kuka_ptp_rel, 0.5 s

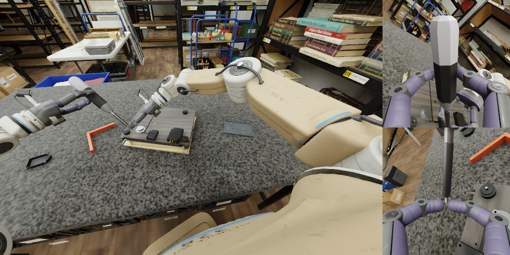R joints 96 14 -117 53 -5 56 -154, 529 1 891, -10 87 -49, 81 -21 -54, 4, tips 0 -11 130, 0 10 131. L joints 55 6 5 67 -70 -14 164, 622 78 1010, 53 -85 -5, -56 -39 73, 25, tips 0 21 145, 0 -21 146. Torso joints 387. Base. Head -29 46. Camera 106 -39 1256, 61 -34 -72, -49 -87 0

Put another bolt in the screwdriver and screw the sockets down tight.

R: PTP_REL {A1 -0.21, A2 1.44, A3 -0.33, A4 2.82, A5 0.36, A6 -1.67, A7 -0.55}
R: GRIP(5.3)
L: GRIP(10.0)
